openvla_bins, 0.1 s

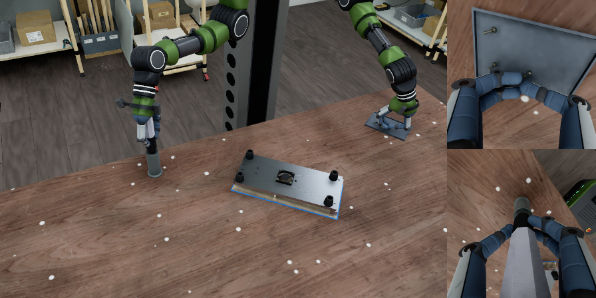R -219 -30 1171, -1 73 68, 23 -66 71, 19, tips 0 -18 144, 12 17 146, -12 20 146. L 593 -75 1444, -19 65 74, 85 49 -20, 0, tips 0 7 126, 12 -8 128, -12 -7 128. Base. Camera 1683, 2 -73 -68

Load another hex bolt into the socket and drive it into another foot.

128 128 128 128 128 128 9 128 128 128 128 128 128 128 128 128 128 129 129 128 128 128 1 128 126 128 128 130 128 128 130 128 128 128 128
